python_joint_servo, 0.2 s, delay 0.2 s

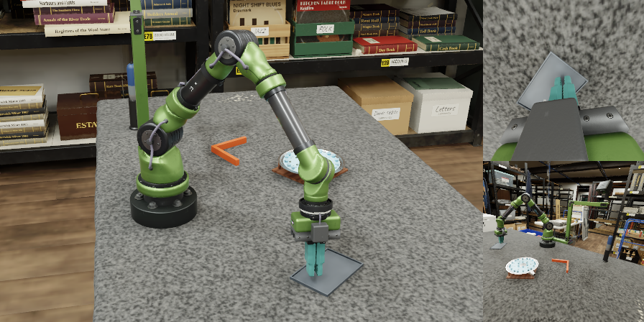R joints 34 36 -17 103 -7 41 33, 286 -352 789, -2 -18 -98, -100 7 0, 6. Camera -90 -1337 1534, 19 88 -43, 98 -21 1
arm.servo_j([0.596, 0.623, -0.292, 1.805, -0.116, 0.713, 0.580])
arm.gripper.move(0.006)

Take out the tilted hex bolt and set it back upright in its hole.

arm.servo_j([0.460, 0.531, -0.292, 1.804, -0.191, 0.819, 0.600])
arm.gripper.move(0.014)
